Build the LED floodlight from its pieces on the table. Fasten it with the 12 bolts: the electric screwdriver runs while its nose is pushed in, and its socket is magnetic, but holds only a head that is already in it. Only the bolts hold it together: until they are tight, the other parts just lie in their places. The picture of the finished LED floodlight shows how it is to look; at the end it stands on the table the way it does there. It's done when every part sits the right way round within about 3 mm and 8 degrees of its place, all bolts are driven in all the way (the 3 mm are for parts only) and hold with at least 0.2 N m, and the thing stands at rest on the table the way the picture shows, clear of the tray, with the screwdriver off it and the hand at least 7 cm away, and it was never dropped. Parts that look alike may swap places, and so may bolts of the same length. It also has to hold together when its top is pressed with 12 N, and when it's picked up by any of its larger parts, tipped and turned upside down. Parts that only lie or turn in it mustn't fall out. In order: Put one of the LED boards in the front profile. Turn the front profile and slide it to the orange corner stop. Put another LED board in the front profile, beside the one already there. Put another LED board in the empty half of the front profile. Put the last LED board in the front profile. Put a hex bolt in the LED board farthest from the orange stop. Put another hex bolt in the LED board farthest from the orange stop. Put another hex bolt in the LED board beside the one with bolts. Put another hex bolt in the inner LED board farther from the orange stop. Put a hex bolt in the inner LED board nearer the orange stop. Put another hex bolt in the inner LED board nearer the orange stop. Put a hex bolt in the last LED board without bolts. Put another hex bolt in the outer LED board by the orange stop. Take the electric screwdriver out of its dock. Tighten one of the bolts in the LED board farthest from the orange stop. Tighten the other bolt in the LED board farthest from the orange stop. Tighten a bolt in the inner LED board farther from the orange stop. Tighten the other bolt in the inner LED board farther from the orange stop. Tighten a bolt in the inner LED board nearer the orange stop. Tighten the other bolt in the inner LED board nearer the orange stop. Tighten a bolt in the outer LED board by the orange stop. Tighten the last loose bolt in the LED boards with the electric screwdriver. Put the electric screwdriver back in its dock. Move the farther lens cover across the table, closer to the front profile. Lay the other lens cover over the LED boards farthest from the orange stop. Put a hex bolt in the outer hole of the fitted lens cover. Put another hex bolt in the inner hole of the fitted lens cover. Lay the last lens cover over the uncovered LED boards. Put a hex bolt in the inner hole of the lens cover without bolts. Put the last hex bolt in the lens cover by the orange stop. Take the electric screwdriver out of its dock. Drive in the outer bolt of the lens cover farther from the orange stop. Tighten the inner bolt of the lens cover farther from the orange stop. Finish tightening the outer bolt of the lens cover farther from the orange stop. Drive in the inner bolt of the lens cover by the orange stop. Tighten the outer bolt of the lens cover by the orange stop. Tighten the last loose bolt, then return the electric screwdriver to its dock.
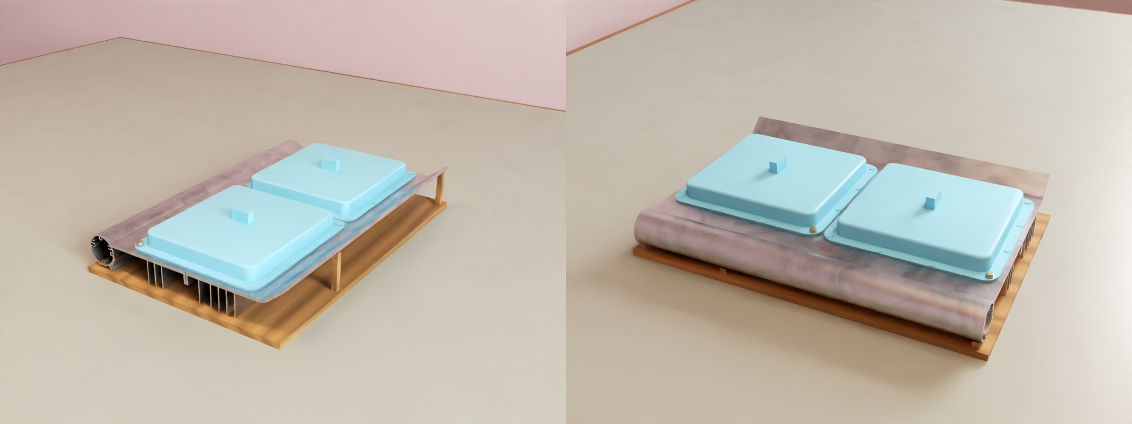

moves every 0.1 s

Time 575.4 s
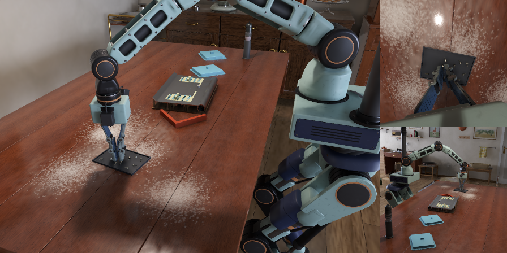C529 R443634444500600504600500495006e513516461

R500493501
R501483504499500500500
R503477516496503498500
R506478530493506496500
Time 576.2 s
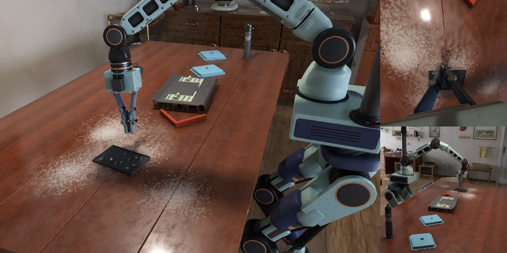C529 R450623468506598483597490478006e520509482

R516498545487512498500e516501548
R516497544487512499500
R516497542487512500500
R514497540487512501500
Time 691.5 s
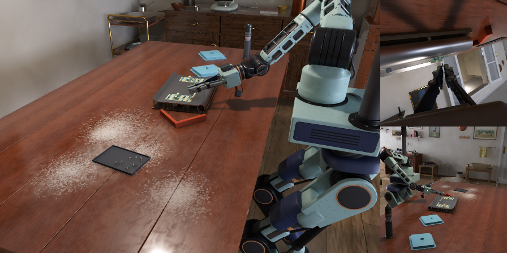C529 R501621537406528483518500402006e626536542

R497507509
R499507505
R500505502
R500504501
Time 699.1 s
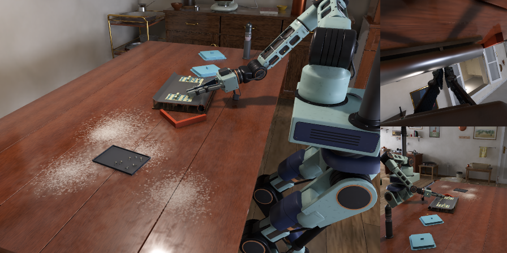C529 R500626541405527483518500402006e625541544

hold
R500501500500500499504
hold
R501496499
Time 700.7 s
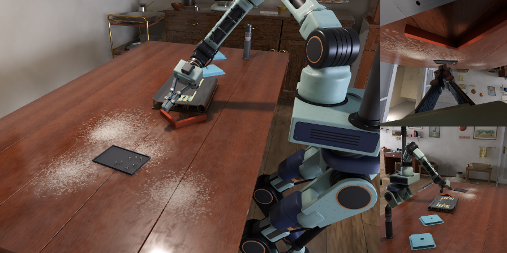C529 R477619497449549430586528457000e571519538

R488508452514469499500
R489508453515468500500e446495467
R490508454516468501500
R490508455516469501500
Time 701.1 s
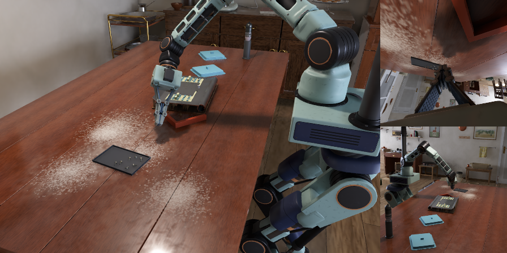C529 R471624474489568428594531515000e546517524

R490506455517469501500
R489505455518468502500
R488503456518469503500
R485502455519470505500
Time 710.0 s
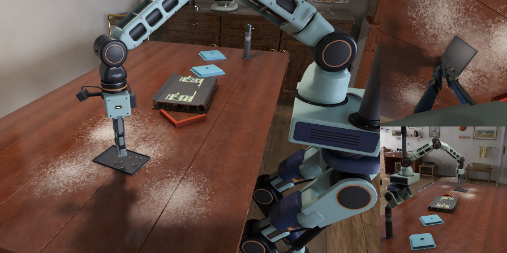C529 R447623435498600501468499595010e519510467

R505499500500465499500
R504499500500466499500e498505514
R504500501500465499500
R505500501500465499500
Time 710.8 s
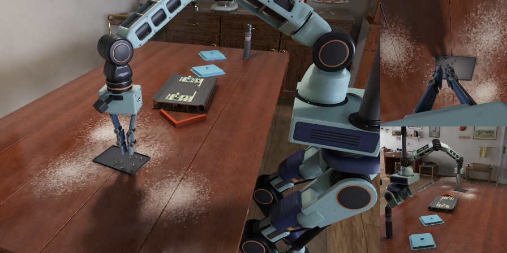C529 R452622435500600501402500517010e518513477

R504501501499466499500
R504501501500465499500
R504501500500465499500
R504501500499466499500
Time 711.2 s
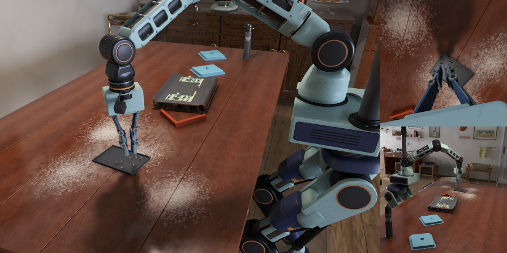C529 R453623435501600501406501466010e518515480

R504502501499465499500e498509513
R505501501499465499500
R505502501499465499500
R504502501499465499500
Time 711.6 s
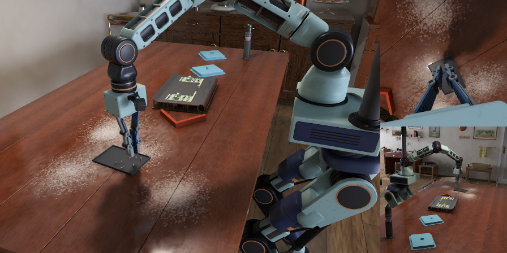C529 R456623435502600501441502419010e518518485

R504503500499465499500
R504504500498466499500
R503504500498469500500
R503505501499475500500
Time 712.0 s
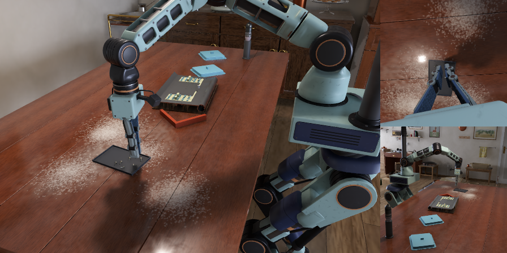C529 R457625435503600500489500401010e517521489

R502506500499482500500e498509506
R501504500500491500500
R500501501500498500500
hold
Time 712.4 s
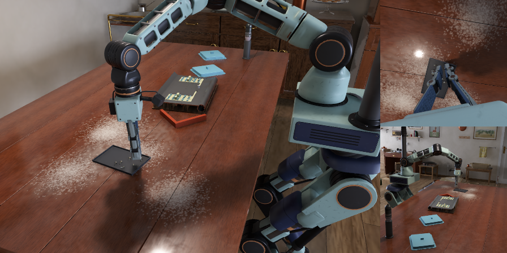C529 R458626435503600500505500400010e517523490

hold
hold
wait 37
R499501500
R497503500
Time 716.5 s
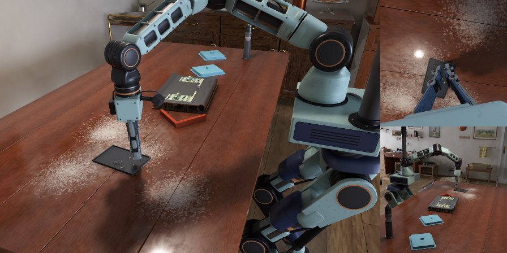C529 R458626435503600500505500400010e517524490

R496504500
R495503500
R495503500
R496503500
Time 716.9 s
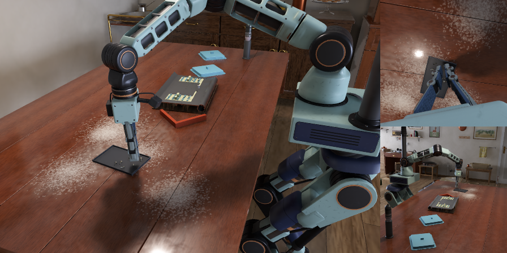C529 R456628436503600500505500400010e515525489

R496504499
R496504499
R496504499
R497504499
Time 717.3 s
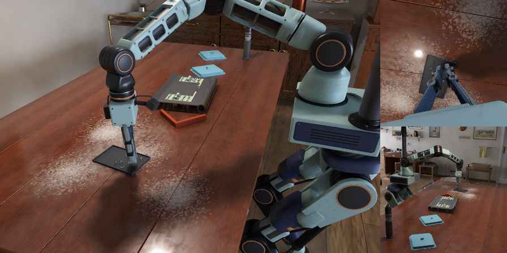C529 R454630435503600500505500400010e514527488

R497504500500501500500
R497505500
R498505500
R499506500
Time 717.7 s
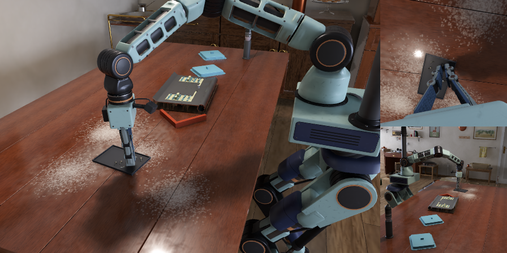C529 R453632435503600500504500400010e513529487

R500505500
R500505499
R500505499
R499505500
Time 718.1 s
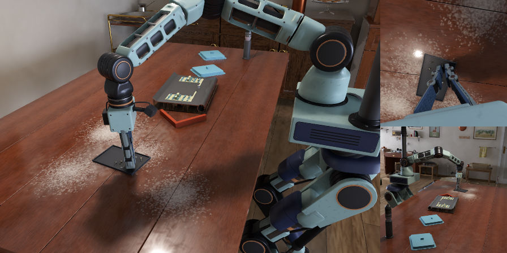C529 R453634435503600500504500400010e513530487

R499503501
R500500500
hold
hold
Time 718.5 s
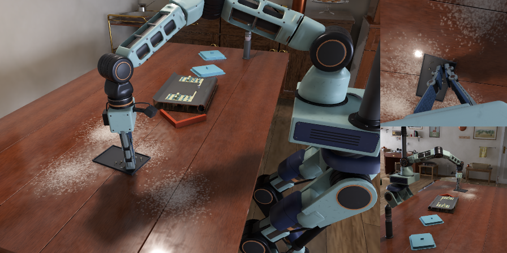C529 R453634435503600500504500400010e513530487

hold
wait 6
R500500500500500500495
R499500500500500500495
R499500500500500500493
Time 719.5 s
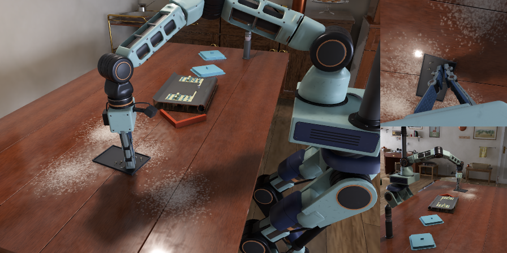C529 R453634435503600500504500400006e513530487

hold
hold
hold
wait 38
R502496501500501499500
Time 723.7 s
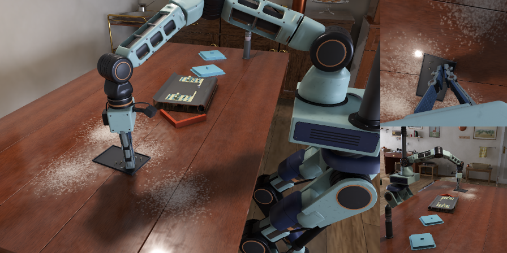C529 R453634435503600500504500400006e513530487

R504488502499502498500
R509484506498508496500
R518486511497516493500
R526491515495523489500
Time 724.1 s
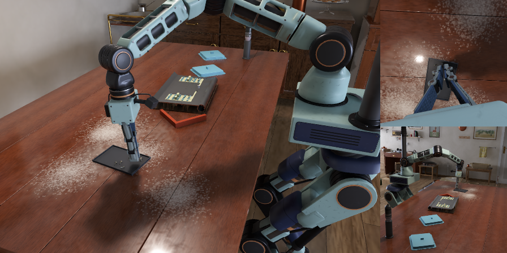C529 R457629437509600496491497400006e516526491

R530493516494528486500
R532495515494531485500
R531495513495531484500
R528493512496531483500
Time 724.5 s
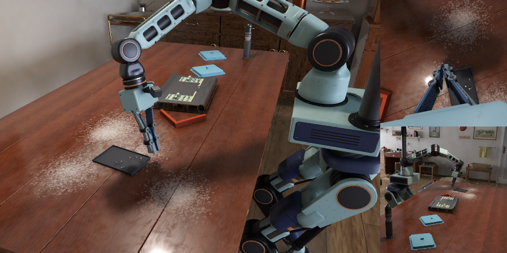C529 R471626443523595480448495415006e522524502

R525492511496531483500e515501526
R524492509496531483500
R523492508496531483500
R520491507496530482500
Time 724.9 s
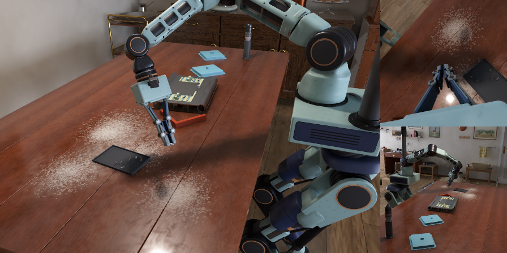C529 R482623447531586460415507448006e529523513

R518490506496530482500
R515489506496530481500
R513488505496530481500
R511487506496530481500
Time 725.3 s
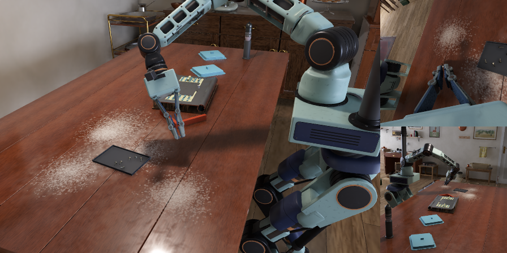C529 R489618449530574440405530489006e538522521

R508487506496529480500
R506487506495527480500
R504487507495527480500
R502487508494527480500
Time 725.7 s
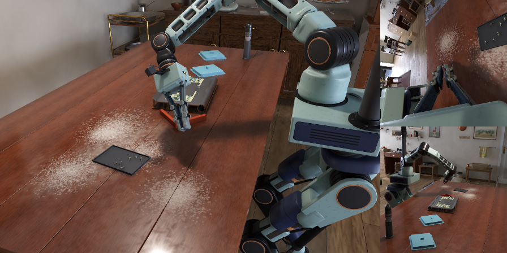C529 R492613451522563425419554521006e547520527

R500488509494528479500
R498489512493527479500
R496488513492527479500
R495489514492526479500e524500513
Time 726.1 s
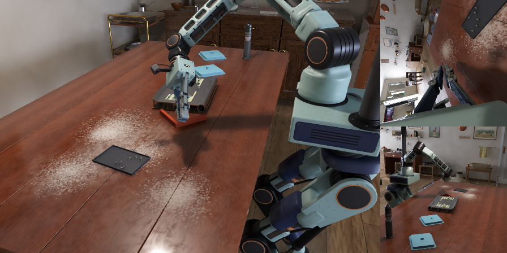C529 R491607457503548412459581543006e557518532

R494491516492526479500
R494491518490526479500
R493491521489525479500
R493493524489526479500
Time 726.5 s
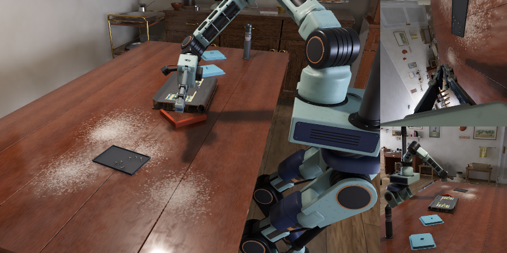C529 R489603464480537409504593537006e568518536

R493495525488525479500
R493496526487525480500
R493498528486525480500
R495499531486525480500
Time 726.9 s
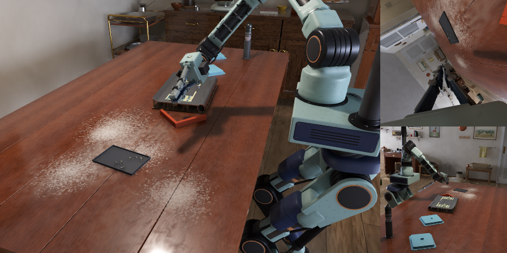C529 R486601476456529415542590509006e578517539

R496499534485525481500
R497501535484524482500
R499504537483524482500
R501506538482524483500
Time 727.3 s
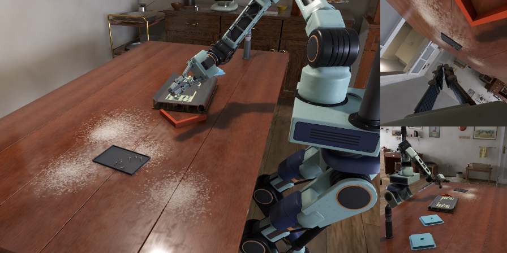C529 R485601489436525427560575473006e587516539

R503506539481525484500
R506509540481525484500
R509511541481525485500
R512514542480525486500
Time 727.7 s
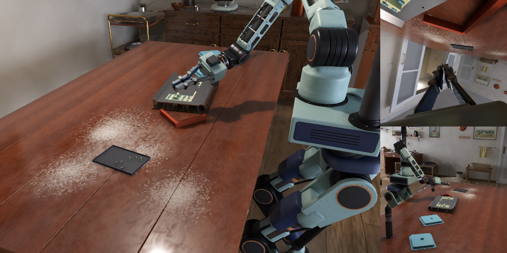C529 R488605509416524451555542428006e598516540

R513517544479525487500
R514518542480523489500
R516520538481522490500
R515520528485518493500e519512503
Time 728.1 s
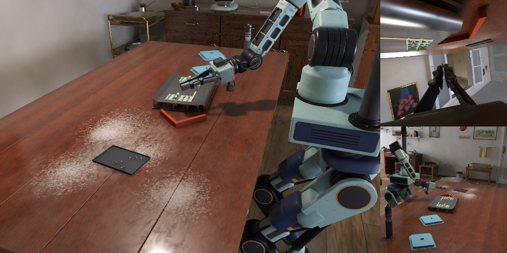C529 R495613527407527474529508405006e606519541

R511519518490512495500
R505514509495506497500
R501506503
hold
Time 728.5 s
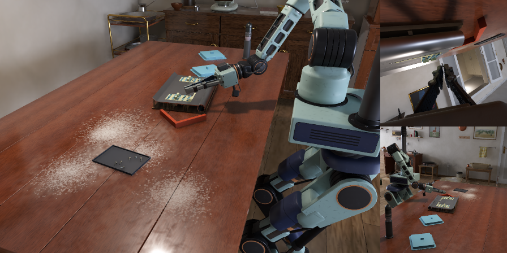C529 R498618532406529483517497402006e610523542

R500500500
hold
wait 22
R499501503
R496503509
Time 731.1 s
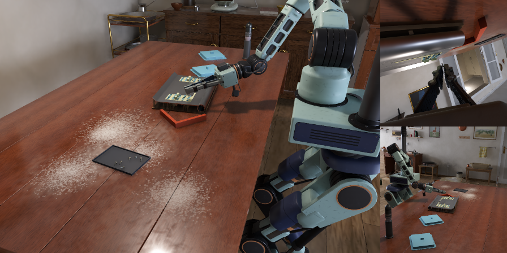C529 R498619532406529483517498402006e610523542

R494506515500501501500
R493508520
R494508519
R495507514
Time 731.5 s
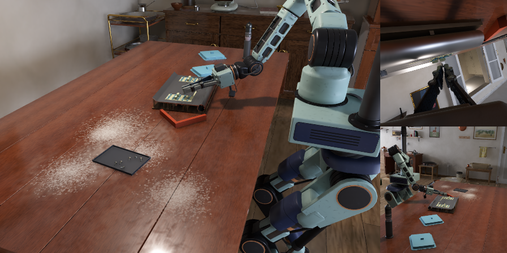C529 R495622540405528483517498401006e607527544

R497507508
R499506504
R500505502
R500503500
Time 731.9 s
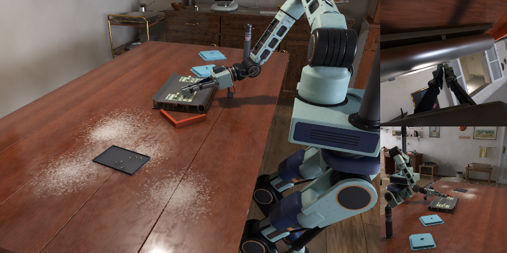C529 R494624542405528483517498401006e606529545

R500502500
hold
hold
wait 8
R499501500
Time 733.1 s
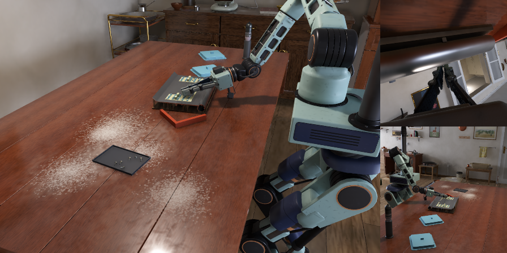C529 R494625542405528483517498401006e606530545

hold
hold
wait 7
R500502500
R500504500
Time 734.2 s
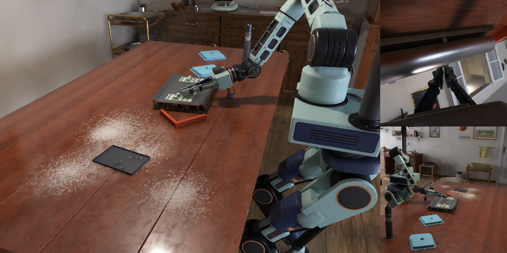C529 R494625542405528483517498401006e606530545

R500504500
R500503500
hold
hold
